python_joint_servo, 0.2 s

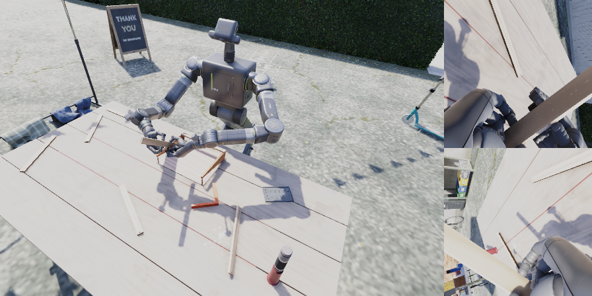R joints 51 13 -23 74 83 -66 85, 608 2 259, -9 98 16, 64 18 -74, 12, tips 18 28 107, 18 65 107, 6 45 63, -10 43 56, -22 42 51. L joints 74 37 -79 89 99 -28 104, 570 -17 225, -1 -100 1, -66 1 75, 12, tips 17 -28 107, 18 -64 108, 6 -45 63, -10 -43 56, -22 -41 51. Torso joints 274. Base. Camera 1210 611 948, -68 -35 -65, -50 87 5
right.servo_j([0.882, 0.234, -0.396, 1.290, 1.441, -1.149, 1.489])
right.gripper.move(0.012)
right.move_thumb(0.018, 0.028, 0.107)
right.move_index(0.018, 0.065, 0.107)
right.move_middle(0.006, 0.045, 0.063)
right.move_ring(-0.010, 0.043, 0.056)
right.move_little(-0.022, 0.042, 0.051)
left.servo_j([1.283, 0.639, -1.374, 1.559, 1.734, -0.495, 1.820])
left.gripper.move(0.012)
left.move_thumb(0.017, -0.028, 0.107)
left.move_index(0.018, -0.064, 0.108)
left.move_middle(0.006, -0.045, 0.063)
left.move_ring(-0.010, -0.043, 0.056)
left.move_little(-0.022, -0.041, 0.051)
torso.move(0.274)
base.move(0.000, 0.000, 0.000)

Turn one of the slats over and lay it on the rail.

right.servo_j([0.881, 0.234, -0.395, 1.290, 1.442, -1.148, 1.489])
right.gripper.move(0.009)
right.move_thumb(0.018, 0.028, 0.106)
right.move_little(-0.021, 0.042, 0.051)
left.servo_j([1.283, 0.638, -1.372, 1.558, 1.737, -0.497, 1.816])
left.gripper.move(0.000)
left.move_thumb(0.018, -0.035, 0.104)
left.move_index(0.020, -0.054, 0.104)
left.move_ring(-0.010, -0.044, 0.056)
left.move_little(-0.021, -0.041, 0.051)
